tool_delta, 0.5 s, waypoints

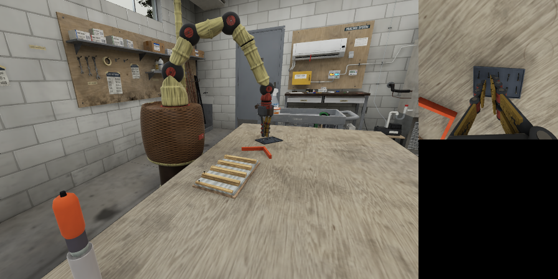R 342 332 1162, 0 100 -1, 88 1 48, 11. Base. Camera 1141, -1 29 96, 100 3 0

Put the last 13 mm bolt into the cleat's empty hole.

R501500508499500499500 B500500500
